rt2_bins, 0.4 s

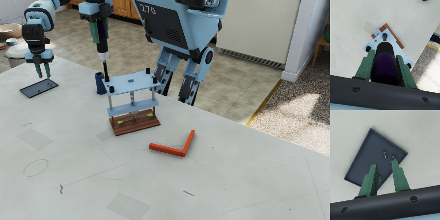R 582 -279 61, 0 0 -100, -70 71 0, 26. L 563 166 357, 0 0 -100, -98 -20 0, 37. Base. Camera 1160 980 762, -61 -54 -58, -66 75 -1

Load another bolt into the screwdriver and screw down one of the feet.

0 128 128 128 128 128 128 196 128 128 127 128 128 128 253 128 128 128
